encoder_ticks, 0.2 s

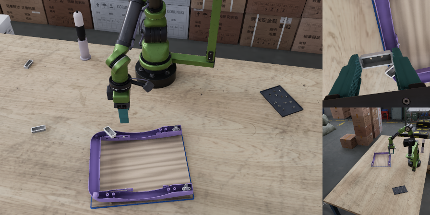R joints -13 13 -23 121 -7 56 48, 334 -40 105, 0 1 -100, 97 22 0, 49. Camera 1114 230 961, -69 -13 -71, -18 98 0
1895,2194,1790,3423,1963,2682,2599,49

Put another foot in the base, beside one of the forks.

1821,2185,1800,3434,1963,2676,2789,39
